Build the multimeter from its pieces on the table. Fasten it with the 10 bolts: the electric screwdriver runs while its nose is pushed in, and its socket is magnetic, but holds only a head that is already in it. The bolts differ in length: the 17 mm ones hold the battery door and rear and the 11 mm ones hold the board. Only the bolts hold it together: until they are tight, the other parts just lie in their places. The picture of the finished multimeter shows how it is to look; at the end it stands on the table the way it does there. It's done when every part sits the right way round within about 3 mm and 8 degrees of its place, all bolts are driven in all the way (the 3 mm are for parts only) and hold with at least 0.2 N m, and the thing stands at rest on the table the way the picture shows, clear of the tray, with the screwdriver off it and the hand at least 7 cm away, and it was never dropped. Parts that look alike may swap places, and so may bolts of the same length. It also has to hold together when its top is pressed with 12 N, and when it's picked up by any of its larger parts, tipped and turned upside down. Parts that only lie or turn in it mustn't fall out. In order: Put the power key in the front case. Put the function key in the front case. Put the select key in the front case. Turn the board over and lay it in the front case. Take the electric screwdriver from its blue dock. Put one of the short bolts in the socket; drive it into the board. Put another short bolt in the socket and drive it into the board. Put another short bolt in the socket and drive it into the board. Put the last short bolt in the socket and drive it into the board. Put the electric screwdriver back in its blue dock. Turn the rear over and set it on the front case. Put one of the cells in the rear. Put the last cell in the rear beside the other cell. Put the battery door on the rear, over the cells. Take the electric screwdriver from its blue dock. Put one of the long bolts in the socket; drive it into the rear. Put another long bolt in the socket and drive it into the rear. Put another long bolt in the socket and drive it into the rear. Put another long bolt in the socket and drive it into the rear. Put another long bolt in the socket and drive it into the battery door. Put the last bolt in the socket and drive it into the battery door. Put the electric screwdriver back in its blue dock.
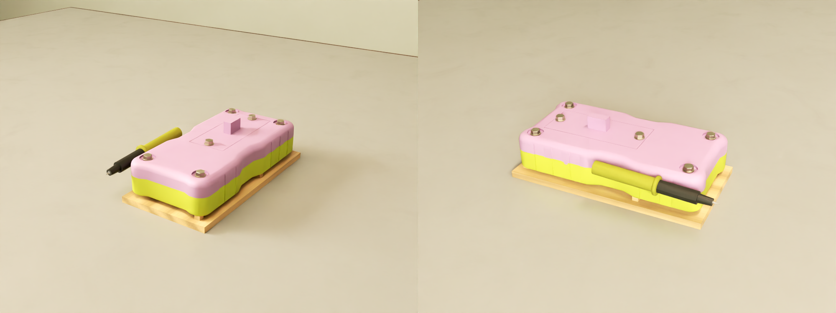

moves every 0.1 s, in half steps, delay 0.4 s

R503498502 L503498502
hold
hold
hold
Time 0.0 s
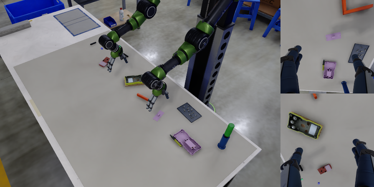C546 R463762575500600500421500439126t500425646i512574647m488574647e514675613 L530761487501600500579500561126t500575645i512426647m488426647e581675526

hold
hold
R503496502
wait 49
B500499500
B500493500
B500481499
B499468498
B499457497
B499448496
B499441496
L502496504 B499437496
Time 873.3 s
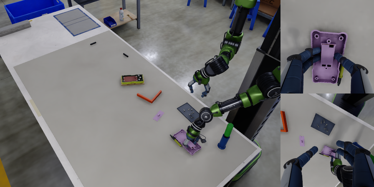C546 R588744492500600498592499462048t500467646i512532647m488532647e645707559 L578802441500600499419500441032t500525645i512476646m488476646e662696457

Lt500489497i500507498m500507498
hold
Lt500490497i500508498m500508498
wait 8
Rt500499500i500501500m500501500
Rt500492502i500509502m500508502
Rt500477503i500523503m500521503
Rt500468502i500530502m500534501
Rt500470499i500528499m500532498
Rt500479497i500522497m500521497
Rm500510497
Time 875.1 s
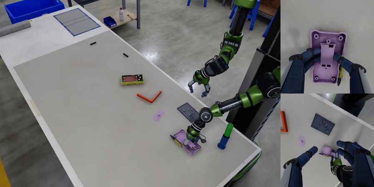C546 R588744492500600498592499462058t500462647i512537648m488537648e645707559 L578802441500600499419500441028t500523645i512478647m488478646e662696457

Rt500496498i500506498
hold
hold
hold
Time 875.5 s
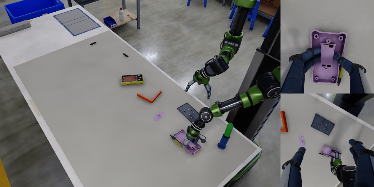C546 R588744492500600498592499462126t500427647i512571648m488572648e645707559 L578802441500600499419500441028t500523645i512478647m488478647e662696457

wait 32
Lt500491498
hold
hold
R503496500 L503494500t500491497
R503488500 L503484500
R502478501 L501466498
R503464502 L496442499m500508497
R503458502 L484422498500500503500
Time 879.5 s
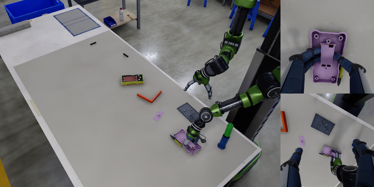C546 R588744492500600498592499462126t500425645i512574647m488574646e645707559 L578802441500600499419500441028t500523646i512478647m488478647e663696457

R503460500 L466410498501500508500
R503470500 L446406498499500514500
R501482498 L427406493498500519500m500508498
L413408491498500519500
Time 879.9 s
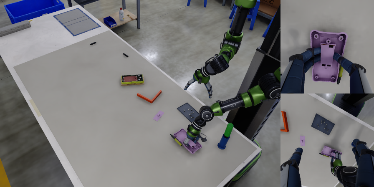C546 R588739492500600498592499462126t500425645i512574647m488574646e645707558 L577794440500600499419499441028t500523645i512478647m488478646e668699458

L410410488498500522500
L412410489498500522500
L415408492498500522500
R504498501 L413406491498500522500
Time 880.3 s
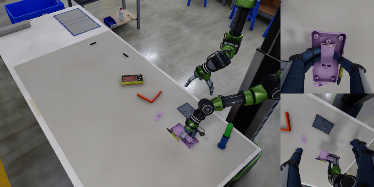C546 R588736492500600498592499462126t500425645i512574647m488574646e644707557 L568780440492600499420493441028t500522645i512478647m488478646e667699458

L413406491498500522500
L413408491497500523500
L411408491497500523500
L408410491497500523500
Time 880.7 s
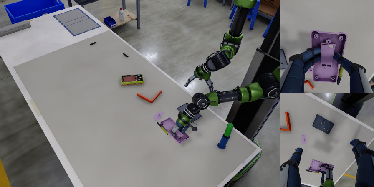C546 R588735492500600498592499462126t500425645i512574647m488574646e644707557 L549762438478598498422481441028t500522645i512478647m488478646e660695457

L407408493498500522500i500508497
L408410494498500522500
L414410493498500522500
L424416494497500520500i500508498
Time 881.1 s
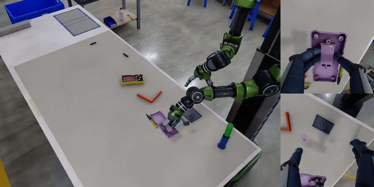C546 R588735492500600498592499462126t500425645i512574647m488574646e644707557 L535749436467594496424471441028t500522645i512478647m488478646e651689456

L440432496498500516500
L458454498499500512500
L478474498
hold
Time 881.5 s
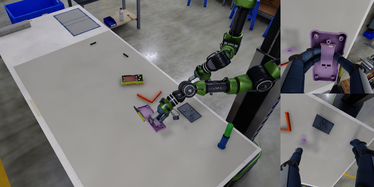C546 R588735492500600498592499462126t500425645i512574647m488574646e644707557 L519733435455589496429461442028t500523645i512478646m488478646e641680455

hold
hold
L503498500
hold
